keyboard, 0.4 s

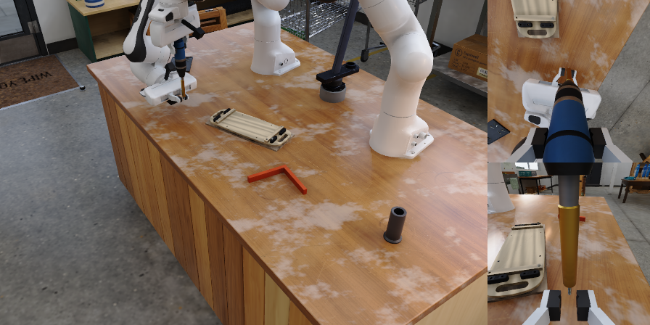R -235 821 1468, 68 14 -72, -73 0 -68, 14. L -225 626 1458, 1 100 -2, -57 -1 -82, 37. Camera 917, -1 60 80, 100 2 0

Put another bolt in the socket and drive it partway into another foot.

R> a18 f4 w50 i7 q5 j8 x5 L> d35 r10 s10 q1 x37
